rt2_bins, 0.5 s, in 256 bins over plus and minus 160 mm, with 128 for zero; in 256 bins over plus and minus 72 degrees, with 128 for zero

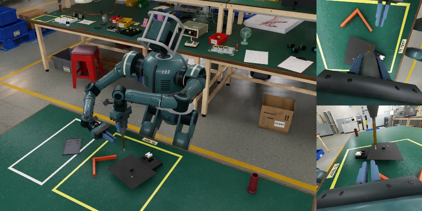R 460 -94 100, 9 97 -23, 99 -7 9, 10. L 500 8 244, -1 -1 -100, -98 18 1, 37. Base. Camera 1550 816 1202, -74 -42 -53, -49 87 -1

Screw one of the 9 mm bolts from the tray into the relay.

0 149 38 116 71 119 141 232 181 156 106 128 128 128 255 128 128 128
